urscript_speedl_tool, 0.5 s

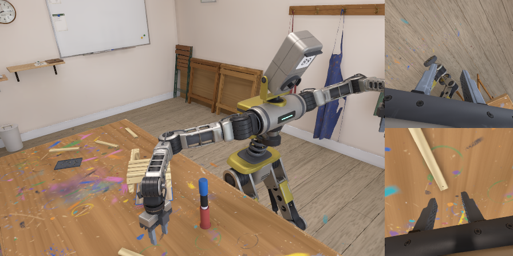R -159 735 716, 1 100 0, 58 -1 81, 46. L 813 583 1105, 0 100 0, -19 0 -98, 46. Base. Camera 868, -3 42 91, 100 6 0

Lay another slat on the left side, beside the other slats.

speedl(in_tool([0.080, -0.051, 0.073, 0.00, 0.00, -0.30]), a=5) # right
rq_move(147) # right
speedl(in_tool([0.000, 0.000, 0.000, 0.00, 0.00, 0.00]), a=5) # left
rq_move(149) # left
set_base([0.000, 0.000, 0.000])
